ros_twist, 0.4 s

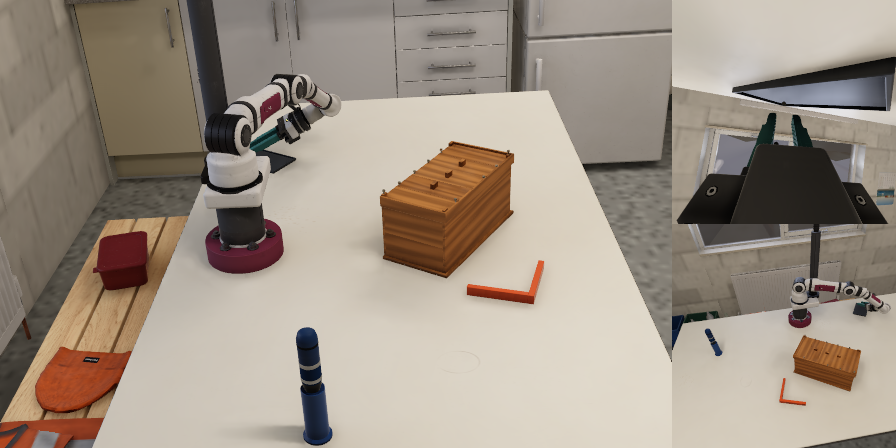R -54 486 35, -89 -15 -42, 20 -98 -7, 22. Camera 363 -1603 975, -8 87 -49, 100 5 -8

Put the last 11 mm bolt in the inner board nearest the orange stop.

twist: {linear: {x: -0.003, y: 0.001, z: -0.003}, angular: {x: -0.02, y: 0.00, z: 0.00}}
gripper: {position: 0.010}
